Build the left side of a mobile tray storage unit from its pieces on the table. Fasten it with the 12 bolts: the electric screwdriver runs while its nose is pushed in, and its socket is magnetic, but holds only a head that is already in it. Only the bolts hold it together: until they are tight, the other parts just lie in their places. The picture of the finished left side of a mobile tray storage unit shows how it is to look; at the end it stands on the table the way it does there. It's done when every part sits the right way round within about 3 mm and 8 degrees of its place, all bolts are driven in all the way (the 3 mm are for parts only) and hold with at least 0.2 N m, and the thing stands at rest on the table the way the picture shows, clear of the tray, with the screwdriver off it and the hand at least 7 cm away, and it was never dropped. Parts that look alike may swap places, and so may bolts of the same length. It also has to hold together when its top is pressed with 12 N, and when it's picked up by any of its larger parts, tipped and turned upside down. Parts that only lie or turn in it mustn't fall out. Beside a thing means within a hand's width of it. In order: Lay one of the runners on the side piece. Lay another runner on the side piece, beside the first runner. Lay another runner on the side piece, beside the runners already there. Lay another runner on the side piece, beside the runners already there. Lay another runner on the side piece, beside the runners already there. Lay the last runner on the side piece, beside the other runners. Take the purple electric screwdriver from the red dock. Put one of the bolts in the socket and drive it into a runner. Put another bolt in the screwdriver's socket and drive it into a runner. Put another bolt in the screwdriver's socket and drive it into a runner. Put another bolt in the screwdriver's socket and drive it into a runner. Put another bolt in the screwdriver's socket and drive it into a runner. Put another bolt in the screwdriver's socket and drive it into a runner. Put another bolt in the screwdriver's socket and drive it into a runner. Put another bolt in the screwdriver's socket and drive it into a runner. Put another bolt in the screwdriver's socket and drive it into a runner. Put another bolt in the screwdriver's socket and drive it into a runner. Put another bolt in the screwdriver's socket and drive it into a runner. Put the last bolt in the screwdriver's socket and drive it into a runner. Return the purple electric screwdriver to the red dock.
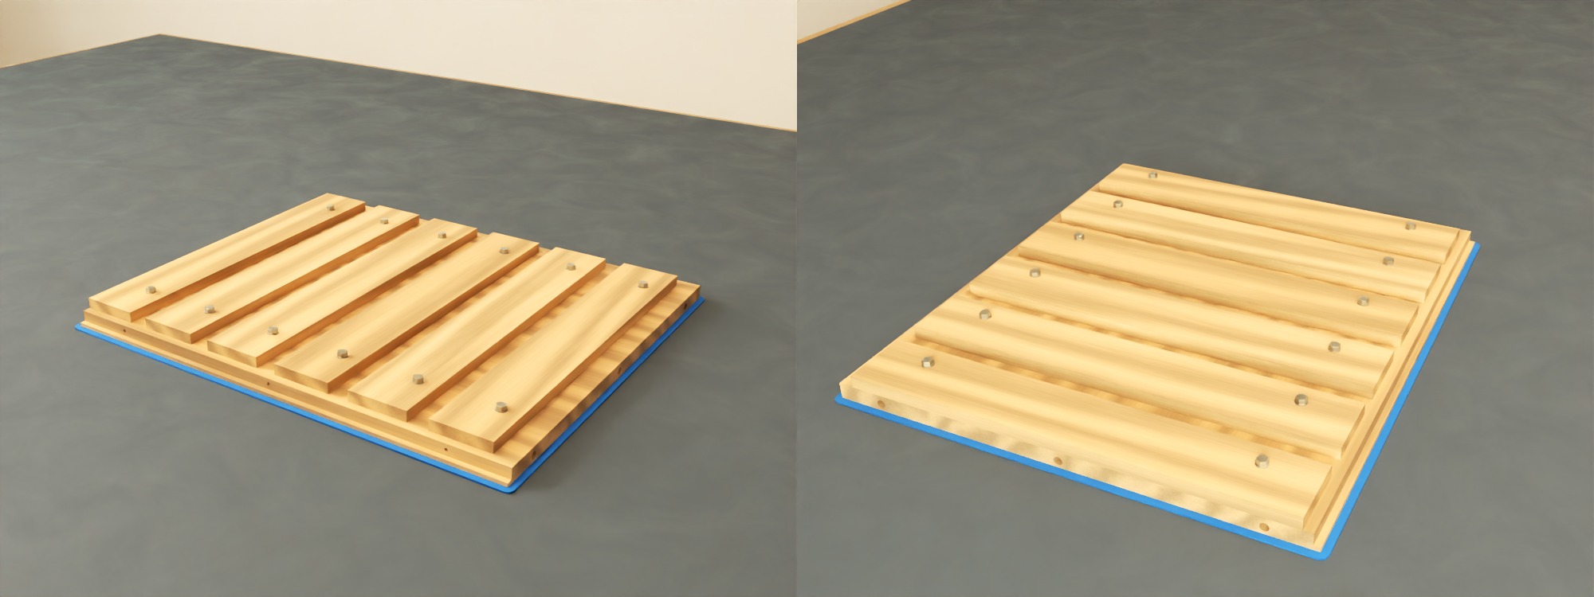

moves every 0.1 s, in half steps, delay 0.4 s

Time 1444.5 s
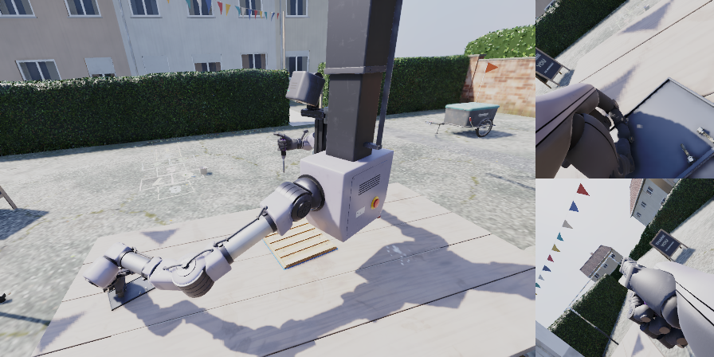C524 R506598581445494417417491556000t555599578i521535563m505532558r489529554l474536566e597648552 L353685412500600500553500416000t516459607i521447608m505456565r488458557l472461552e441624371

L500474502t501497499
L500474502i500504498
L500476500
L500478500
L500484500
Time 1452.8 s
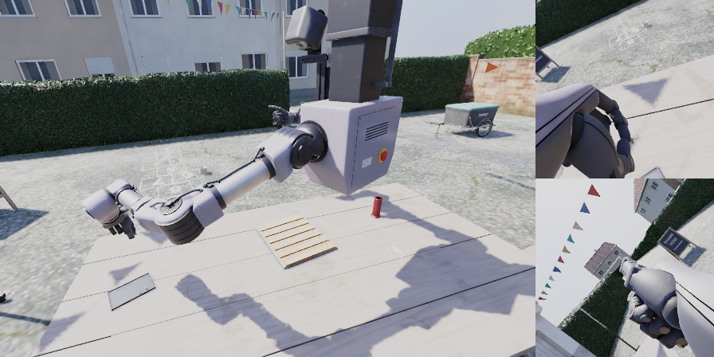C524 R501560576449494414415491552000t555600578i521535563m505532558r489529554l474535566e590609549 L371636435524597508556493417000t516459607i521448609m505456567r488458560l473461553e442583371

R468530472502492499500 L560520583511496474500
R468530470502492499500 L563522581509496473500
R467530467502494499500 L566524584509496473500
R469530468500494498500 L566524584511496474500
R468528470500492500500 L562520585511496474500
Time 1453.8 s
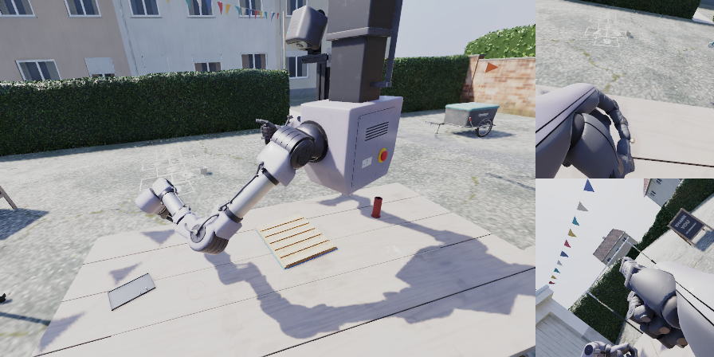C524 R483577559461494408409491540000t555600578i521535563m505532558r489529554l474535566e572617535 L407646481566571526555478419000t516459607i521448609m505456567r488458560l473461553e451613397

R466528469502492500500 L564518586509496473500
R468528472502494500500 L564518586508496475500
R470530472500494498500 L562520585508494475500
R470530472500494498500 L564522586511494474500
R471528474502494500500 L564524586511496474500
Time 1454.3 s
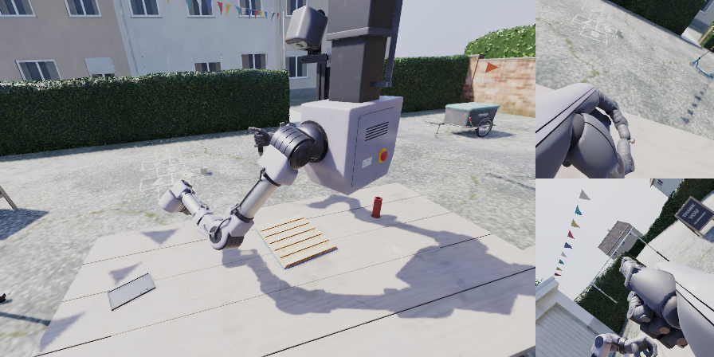C524 R475584552467494406406491534000t555600578i521535563m505532558r489529554l474535566e563618529 L423650502578553532552472419000t516459607i521448609m505456567r488458560l473461553e461623414

R476526480502494500500 L564522584508496475500
R480526483502496499500 L562522583508496475500
R480526481502496499500 L565524586508494475500
R485522484 L565522586508494475500
R490518489502498500500 L564518584508496475500
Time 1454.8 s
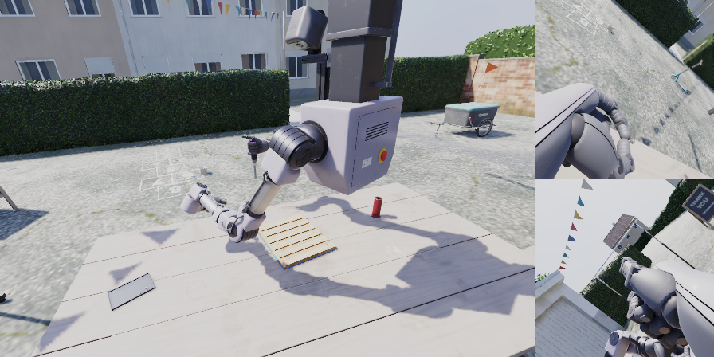C524 R467593545473493404404491528000t555600578i521535563m505532558r489529554l474535566e557617524 L442655526588528539547466419000t516459607i521448609m505456567r488458560l473461553e471627431

R491518494 L563514581508496475500
R493516496 L558510576508496477500
R496510499 L546506557506496483500
R498506500 L533502541505496489500
R498504500 L517498523501498494500
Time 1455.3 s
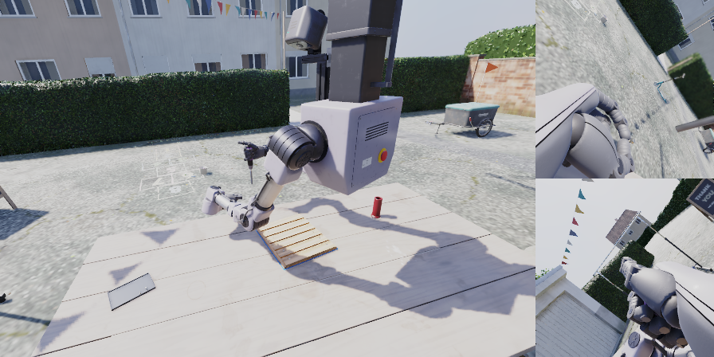C524 R464598541475494403404491525000t555600578i521535563m505532558r489529554l474535566e554617522 L458659546590506543542462418000t516459607i521448609m505456567r488458560l473461553e479625448

R498504500 L507494512501498496500
hold
L500500500
R500500500
hold
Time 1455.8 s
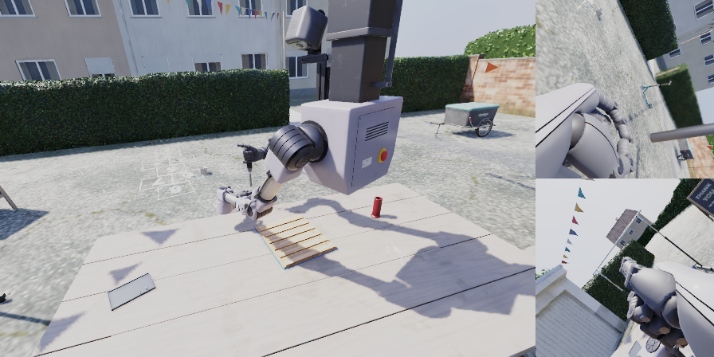C524 R463601541475494403404491525000t555600578i521535563m505532558r489529554l474535566e554617522 L467659557589494545539460417000t516459607i521448609m505456567r488458560l473461553e482622455

hold
B501498503
B502492515
B505482532
B509473549
B512466562
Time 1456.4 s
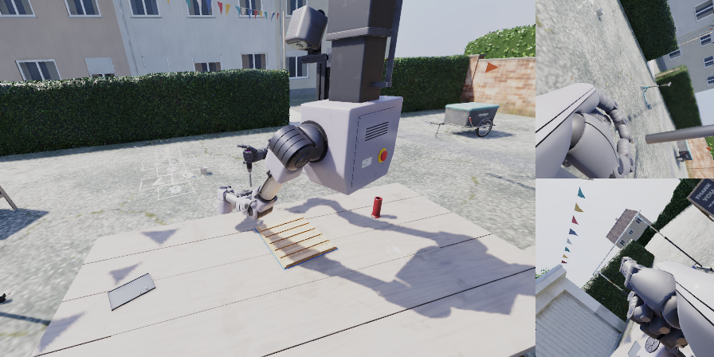C524 R463601540475494403404491525000t555600578i521535563m505532558r489529554l474535566e554617522 L467659557589493546540460417000t516459607i521448609m505456567r488458560l473461553e482622455

B514462569
B514461570
B513464566
B511470556
B508477542
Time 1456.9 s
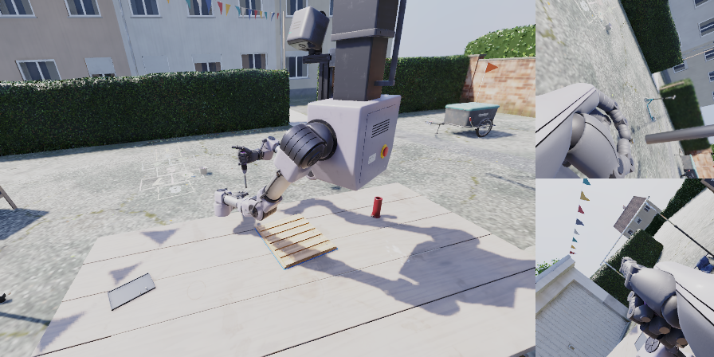C524 R454601535493494400401491508000t555600578i521535563m505532558r489529554l474535566e547617532 L455659552579493561554460426000t516459607i521448609m505456567r488458560l473461553e488623454

B504487524
B501494511
B499492515
B499482531
B499471549
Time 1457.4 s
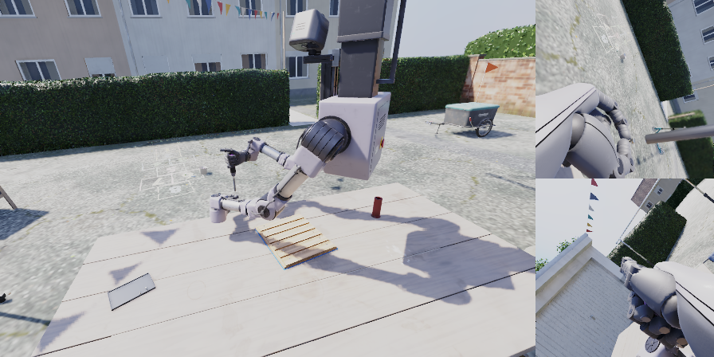C524 R446601528510494401401491490000t555600578i521535563m505532558r489529554l474535566e538617541 L445659545567493574566460436000t516459607i521448609m505456567r488458560l473461553e494623454

B500464561
B500460568
B500458570
B500461565
B500469554
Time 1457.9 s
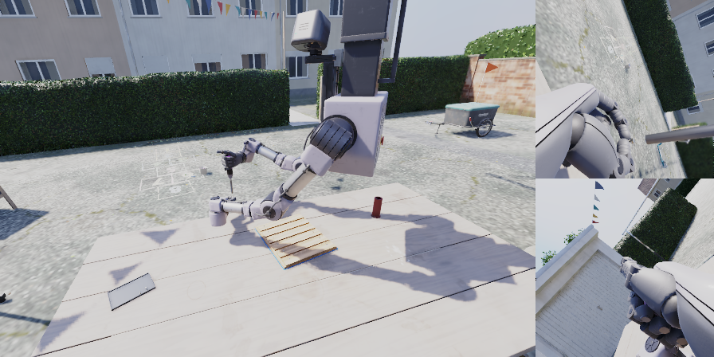C524 R445601521521494402402491480000t555600578i521535563m505532558r489529554l474535566e535617545 L442659538559493580572460444000t516459607i521448609m505456567r488458560l473461553e502623453

R498498500502500500500 B500477541
B499487523
B499493512
B496492516
B493483532
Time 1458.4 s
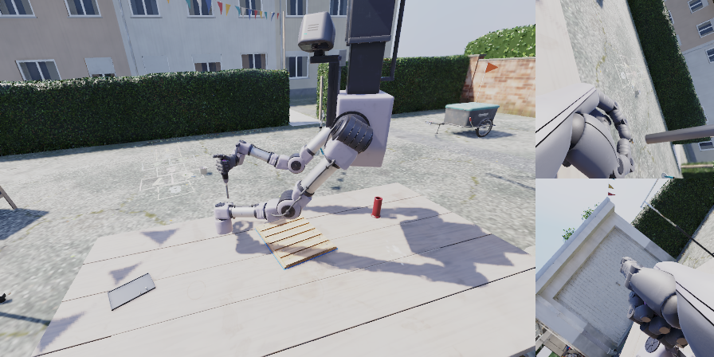C524 R446601508543494410410491457000t555600578i521535563m505532558r489529554l474535566e527617551 L438659523538493592584460462000t516459607i521448609m505456567r488458560l473461553e515623454

B489472550
B487464562
Ri500502497 B485460569
B485461568
B486464564
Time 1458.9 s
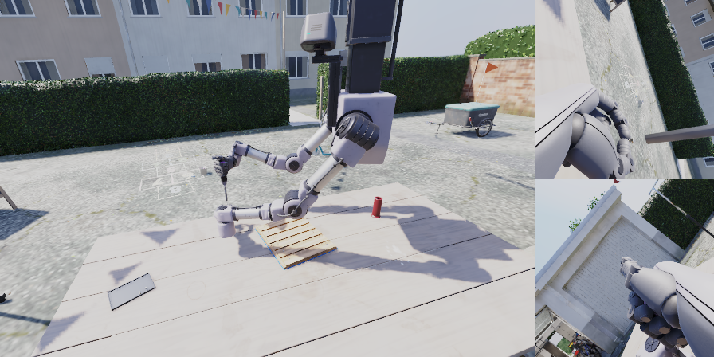C524 R448601502550494414414491450000t555600578i521535563m505532558r489529554l474535566e526617553 L439659517531493595586460469000t516459607i521448609m505456567r488458560l473461553e523622455

B489471552
B492479538
B496490519
B497495511
B493492518
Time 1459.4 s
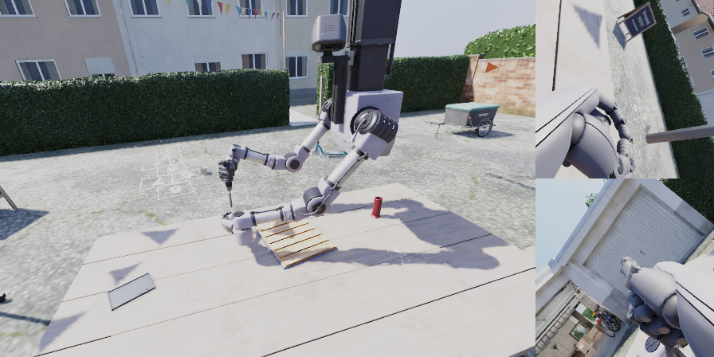C524 R460601489569494428428491432000t555600578i521535563m505532558r489529554l474535566e523617555 L448659501508493599591460490000t516459607i521448609m505456567r488458560l473461553e543623460

R500500500 B485485536
B479477552
B475471564
B473468569
B473470567
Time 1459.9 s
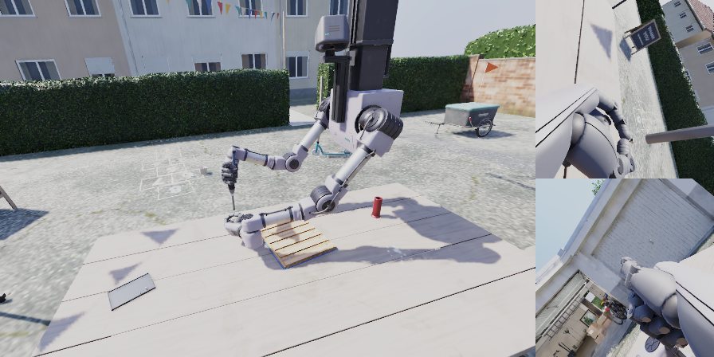C524 R466601482576494435435491425000t555600578i521535563m505532558r489529554l474535566e524617556 L453658494498493600592461499000t516459607i521448609m505456567r488458560l473461553e551622462

B475473562
B481479549
B487486533
B494493517
B495496511
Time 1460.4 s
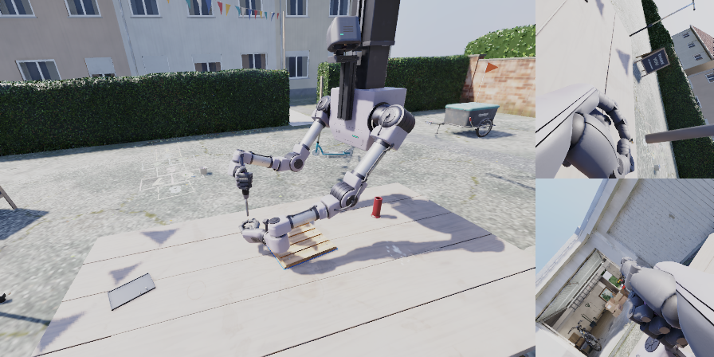C524 R489601471589494455454491412000t555600578i521535563m505532558r489529554l474535566e527617555 L474659479475493597589460520000t516459607i521448609m505456567r488458560l473461553e576623470

B488494521
B478489540
B470484555
B465480566
B463479569
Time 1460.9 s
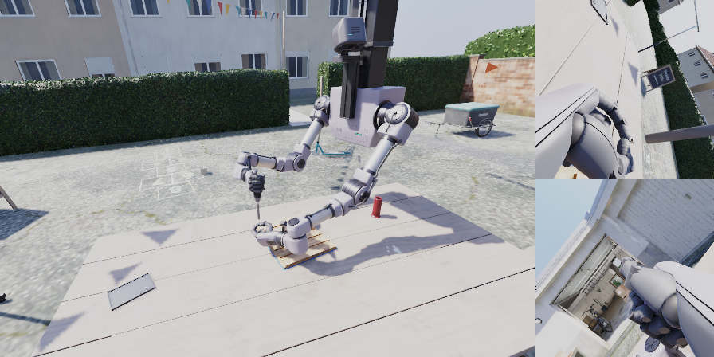C524 R497600467592494462462491408000t555600578i521535563m505532558r489529554l474535566e529617555 L481658474467493594588461528000t516459607i521448609m505456567r488458560l473461553e585622475

B465480567
B469483558
B476487544
B485492528
hold
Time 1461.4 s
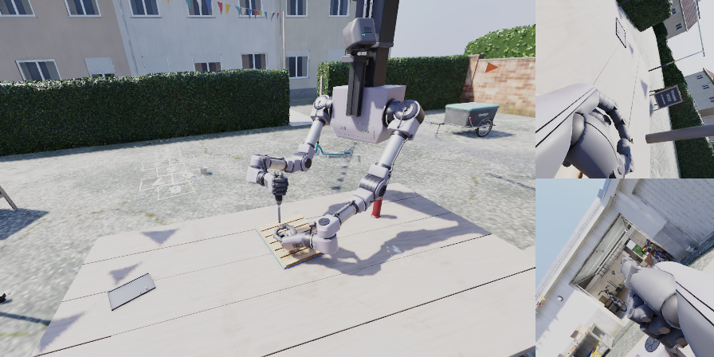C524 R525601463598494482481491402000t555600578i521535563m505532558r489529554l474535566e539617554 L508659466449493586580460545000t516459607i521448609m505456567r488458560l473461553e612623489

hold
hold
hold
hold
hold
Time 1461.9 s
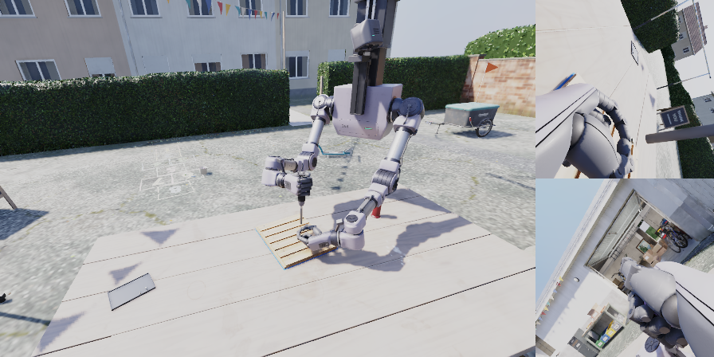C524 R541601462600494493492491401000t555600578i521535563m505532558r489529554l474535566e543617555 L523659464439493579574460554000t516459607i521448609m505456567r488458560l473461553e621623496

hold
hold
hold
hold
hold
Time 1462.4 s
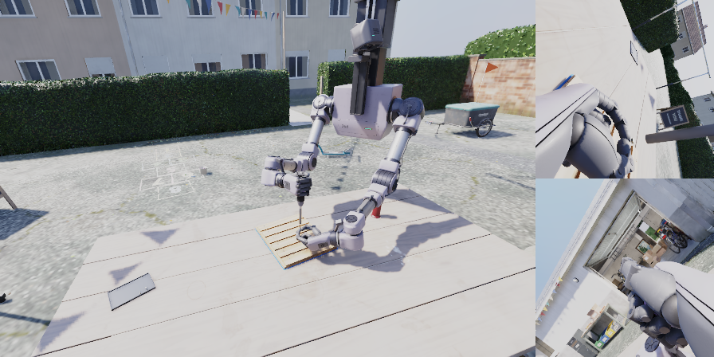C524 R540601462600494493492491401000t555600578i521535563m505532558r489529554l474535566e543617555 L523659463439493579574460554000t516459607i521448609m505456567r488458560l473461553e621622496

hold
hold
Lt501498500
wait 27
Lt500497499i500503499
L500498500
L500498500502498499500i500503498
L500498500t501497499
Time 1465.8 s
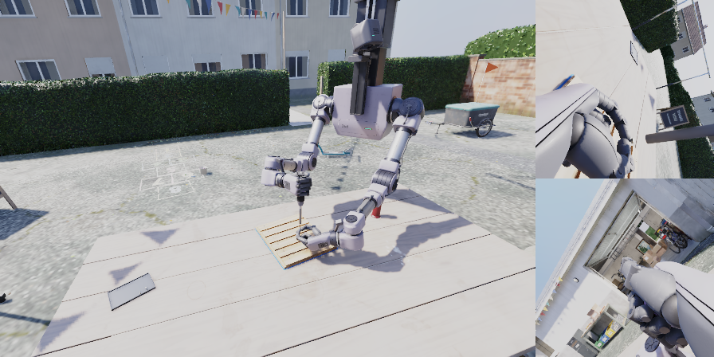C524 R540601462600494493492491401000t555600578i521535563m505532558r489529554l474535566e543617555 L523659463439493579574460554000t516459608i521448609m505456567r488458560l473461553e621622496

L500498500
L500496500502498500500i500504498
L500496500
L500498500502498499500
L500498500
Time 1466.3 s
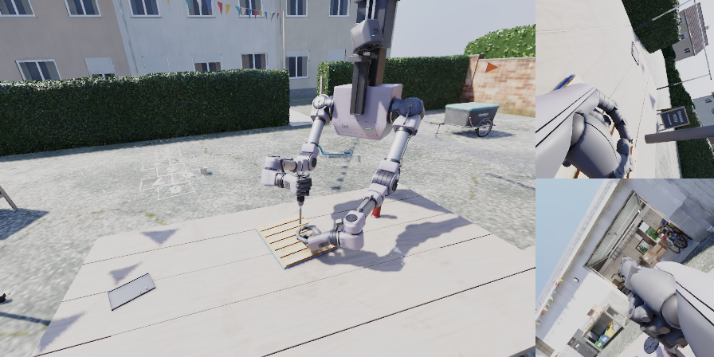C524 R540601462600494493492491401000t555600578i521535563m505532558r489529554l474535566e543617555 L523658464439493579574459554000t515458608i521448609m505456567r488458560l473461553e622623497

L500498500
hold
L500498500
hold
hold
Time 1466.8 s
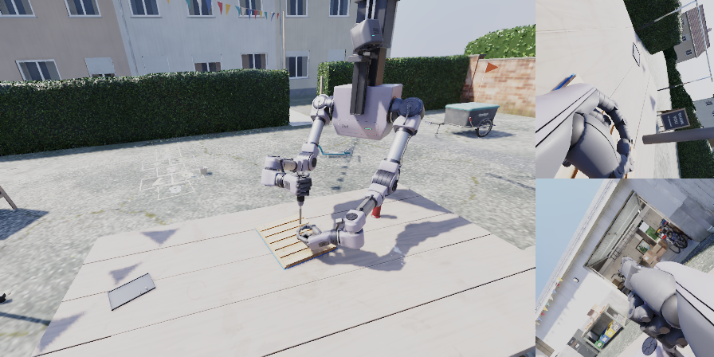C524 R540601462600494493492491401000t555600578i521535563m505532558r489529554l474535566e543617555 L523658464437492578573458554000t515459608i521448609m505456567r488458560l473461553e622624498

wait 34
L500498500502498499500
L500494500510496494500
L500492502512494493500
L500490502
L500490500
L500490500
hold
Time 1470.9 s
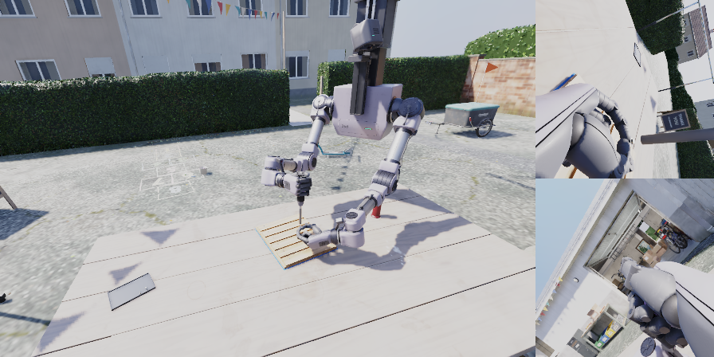C524 R540601462600494493492491401000t555600578i521535563m505532558r489529554l474535566e543617555 L523656464435490576570453554000t515459608i521448609m505456567r488458560l473461553e623626500

L500496500
L498496500
L499494498
hold
L500498500
